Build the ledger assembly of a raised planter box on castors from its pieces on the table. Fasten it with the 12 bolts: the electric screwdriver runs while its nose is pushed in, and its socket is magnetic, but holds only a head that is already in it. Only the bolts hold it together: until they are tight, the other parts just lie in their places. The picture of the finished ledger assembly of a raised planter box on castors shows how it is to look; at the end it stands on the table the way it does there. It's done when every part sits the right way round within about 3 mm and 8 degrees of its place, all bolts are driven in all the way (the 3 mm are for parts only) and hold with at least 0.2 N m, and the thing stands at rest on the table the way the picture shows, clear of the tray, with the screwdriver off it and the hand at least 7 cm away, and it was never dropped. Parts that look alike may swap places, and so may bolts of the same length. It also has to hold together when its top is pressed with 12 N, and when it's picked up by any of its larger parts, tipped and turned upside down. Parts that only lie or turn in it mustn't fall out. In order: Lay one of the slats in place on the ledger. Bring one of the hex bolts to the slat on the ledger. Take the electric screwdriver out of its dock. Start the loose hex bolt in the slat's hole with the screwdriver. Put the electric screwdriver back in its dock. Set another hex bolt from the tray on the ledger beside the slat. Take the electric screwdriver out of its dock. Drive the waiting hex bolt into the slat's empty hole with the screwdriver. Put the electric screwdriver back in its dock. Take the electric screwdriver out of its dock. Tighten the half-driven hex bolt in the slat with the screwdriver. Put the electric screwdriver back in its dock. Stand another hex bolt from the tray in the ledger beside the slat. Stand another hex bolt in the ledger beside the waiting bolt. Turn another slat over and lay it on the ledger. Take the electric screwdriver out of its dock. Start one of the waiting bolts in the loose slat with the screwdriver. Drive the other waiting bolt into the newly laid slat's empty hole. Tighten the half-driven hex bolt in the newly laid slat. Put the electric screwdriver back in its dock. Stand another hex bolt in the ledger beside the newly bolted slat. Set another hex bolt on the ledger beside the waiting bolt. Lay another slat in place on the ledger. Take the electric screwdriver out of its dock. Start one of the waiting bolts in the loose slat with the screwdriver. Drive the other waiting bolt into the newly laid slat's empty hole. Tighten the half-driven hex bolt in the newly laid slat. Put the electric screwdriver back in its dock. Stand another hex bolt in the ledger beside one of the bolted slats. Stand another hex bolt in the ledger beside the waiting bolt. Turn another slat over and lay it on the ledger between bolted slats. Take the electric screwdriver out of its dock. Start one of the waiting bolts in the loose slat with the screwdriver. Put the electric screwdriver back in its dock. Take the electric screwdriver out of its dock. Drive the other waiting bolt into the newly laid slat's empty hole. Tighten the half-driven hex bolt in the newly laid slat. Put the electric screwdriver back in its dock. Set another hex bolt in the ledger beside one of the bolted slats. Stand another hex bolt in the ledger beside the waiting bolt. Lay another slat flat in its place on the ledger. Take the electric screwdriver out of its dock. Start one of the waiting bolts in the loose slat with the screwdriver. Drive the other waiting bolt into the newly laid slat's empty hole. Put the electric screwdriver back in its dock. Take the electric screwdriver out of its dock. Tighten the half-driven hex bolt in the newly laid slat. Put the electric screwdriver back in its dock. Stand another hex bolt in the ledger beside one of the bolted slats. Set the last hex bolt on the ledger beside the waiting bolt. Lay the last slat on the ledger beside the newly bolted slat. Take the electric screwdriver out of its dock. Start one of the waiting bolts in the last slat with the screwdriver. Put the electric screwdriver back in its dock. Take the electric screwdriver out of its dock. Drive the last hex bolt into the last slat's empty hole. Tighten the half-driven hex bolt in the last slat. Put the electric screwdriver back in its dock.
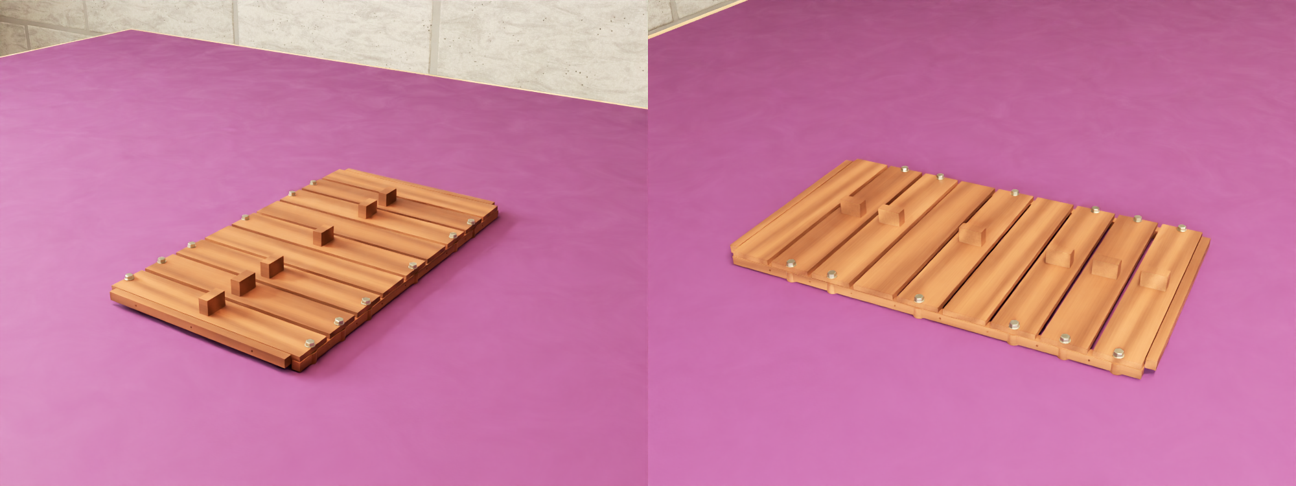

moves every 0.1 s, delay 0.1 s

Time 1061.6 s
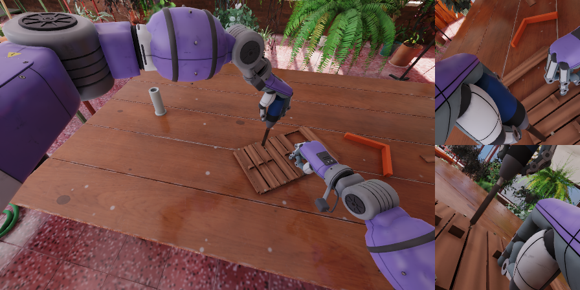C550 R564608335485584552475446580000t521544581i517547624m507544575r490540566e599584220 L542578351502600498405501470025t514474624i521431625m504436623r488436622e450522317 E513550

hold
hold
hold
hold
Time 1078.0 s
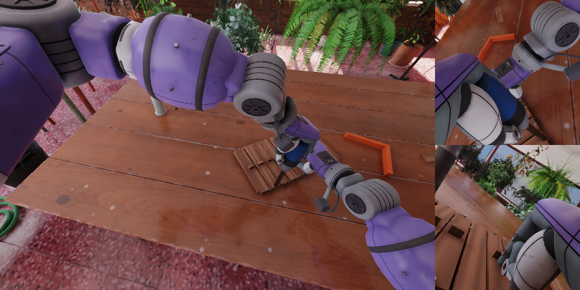C550 R564607335485584552475446580000t521544581i517547624m507544575r490540566e599584220 L545578313501600497404500471025t514474624i521431625m504436623r488436622e448517316 E513550

L499504500
hold
hold
L500504500
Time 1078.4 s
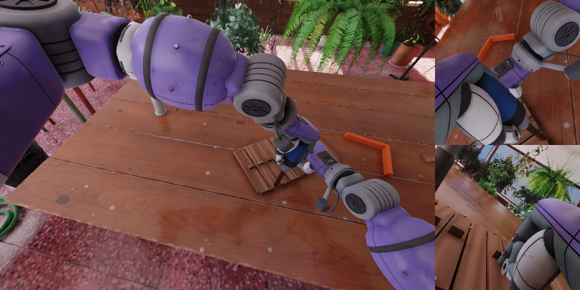C550 R564607335485584552475446580000t521544581i517547624m507544575r490540566e599584220 L545578313501600498404500471025t514474624i521431625m504436623r488436622e448517316 E513550

hold
hold
Le496542500
hold
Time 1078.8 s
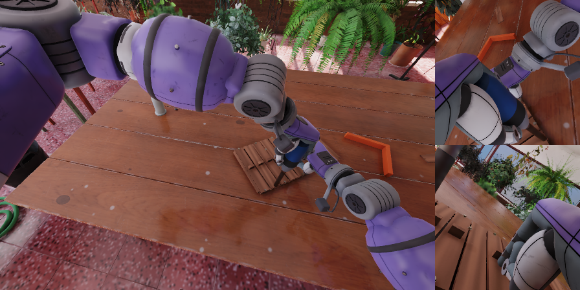C550 R564607335485584552475446580000t521544581i517547624m507544574r490540566e599584220 L545579313501600498404500471025t514474624i521431625m504436623r488436622e448517316 E513550

L498503501
L500500500t505471490
L498500504497500500500
L496502512491500498500
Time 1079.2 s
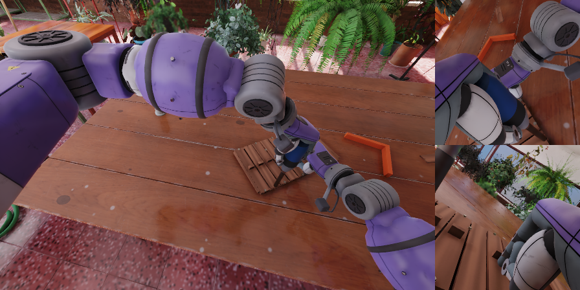C550 R564608335485584552475446580000t521544581i517547624m507544574r490540566e599584220 L545579313501600498404500471025t515474624i521431625m504436623r488436622e447527317 E513550

L494504518486500496500
L493505521483500495500
L493507523482499495500
L492508523482499495500
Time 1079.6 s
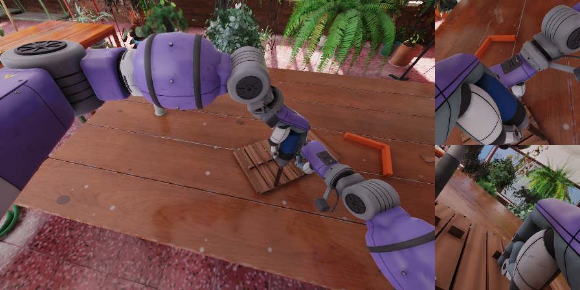C550 R564608335485584552475446580000t521544581i517547624m507544575r490540566e599584220 L543579319506598480404500471025t515474624i521431625m504436623r488436622e443531316 E513550

L493509520484500495500t503471489
L494509518485500495500
L497504511490500497500
L499498504496500499500t503471490
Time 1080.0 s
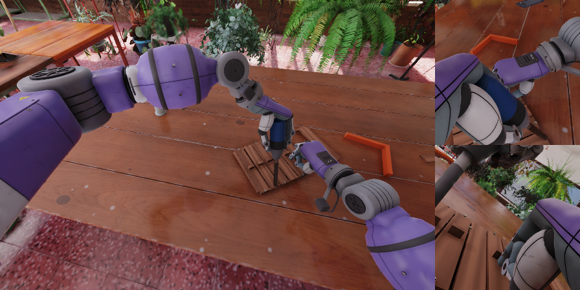C550 R564608335485584552475446580000t521544581i517547624m507544575r490540566e599584220 L541582327513589456404500471025t515474624i521431625m504436623r488436622e442540314 E513550

L501491497503500501500
L503486491509500503500e496481503
L506482486514500504500t505471489
L509479484517500505500
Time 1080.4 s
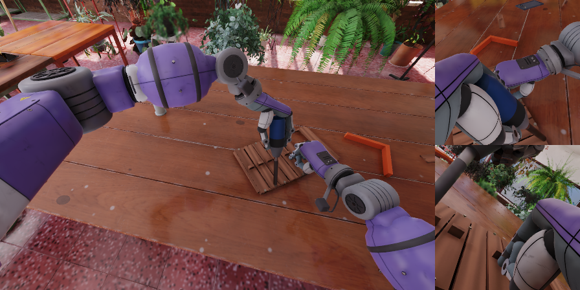C550 R563608335485584552475446580000t521544581i517547624m507544574r490540566e599584220 L541580327513589456404499471025t514474624i521431625m504436623r488436622e442537315 E513550

L509482482518500506500
L508488479518500505500
L507494479516500504500
L506496481515500504500e512481501
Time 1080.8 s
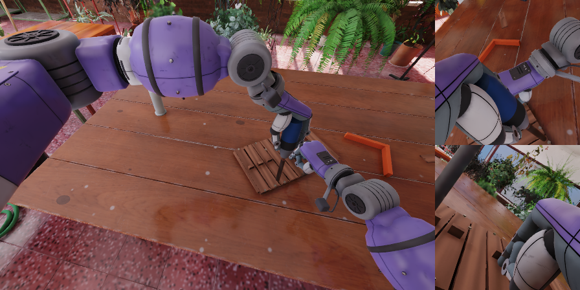C550 R563608335484584552475446580000t521544581i517547624m507544575r490540566e598584220 L544573319505598483404499470025t514474624i521431625m504436623r488436622e444526316 E513550

L504497487510500503500
L502498494
hold
hold
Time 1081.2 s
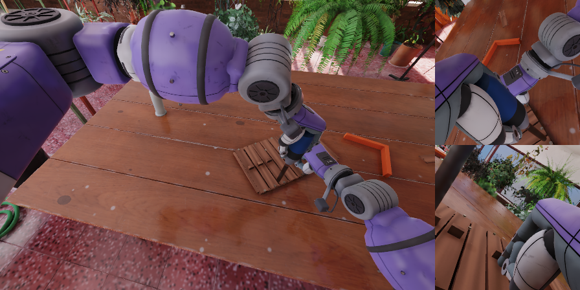C550 R564608335485584552475445580000t521544581i517547624m507544575r490540566e598584220 L546573314501600498405500470025t514474624i521431625m504436623r488436622e447521317 E513550

hold
hold
hold
L500493500t505471489
L499483500
